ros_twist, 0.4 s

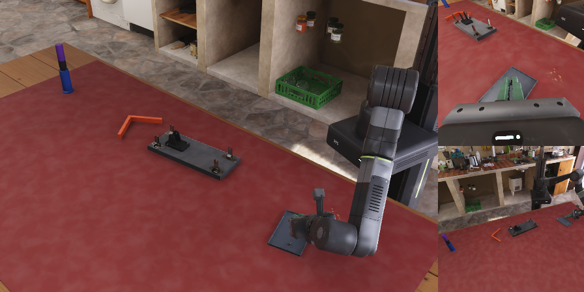R 534 188 61, -23 -80 -55, -96 28 0, 6. Base. Camera 1177 883 971, -40 -71 -59, -87 49 0

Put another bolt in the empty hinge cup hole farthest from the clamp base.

twist: {linear: {x: -0.006, y: -0.149, z: 0.057}, angular: {x: 0.40, y: 0.01, z: 0.09}}
gripper: {position: 0.000}
cmd_vel: {linear: {x: 0.000, y: 0.000}, angular: {z: 0.000}}
